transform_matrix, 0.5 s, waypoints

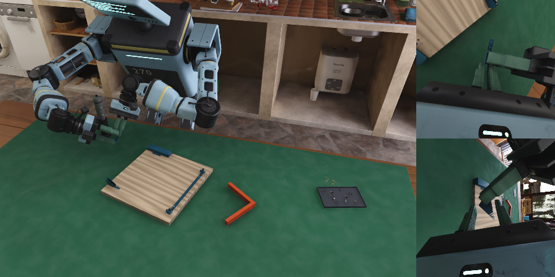R 510 -2 115, -36 80 -48, -9 48 87, 41. L 483 1 120, 51 -23 -83, 36 -82 45, 8. Base. Camera 1396 659 889, -76 -23 -60, -28 96 -1
right matrix: -0.930 -0.086 -0.358 0.510 -0.354 0.479 0.803 -0.002 0.102 0.873 -0.476 0.115; gripper: 0.041
left matrix: 0.781 0.363 0.509 0.483 0.528 -0.818 -0.227 0.001 0.334 0.446 -0.830 0.120; gripper: 0.008
base: 0.000 0.000 0.000

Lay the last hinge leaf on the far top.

right matrix: -0.922 -0.153 -0.357 0.531 -0.385 0.484 0.786 -0.065 0.053 0.862 -0.505 0.143
left matrix: 0.782 0.377 0.497 0.482 0.536 -0.813 -0.227 0.002 0.319 0.444 -0.838 0.119; gripper: 0.000
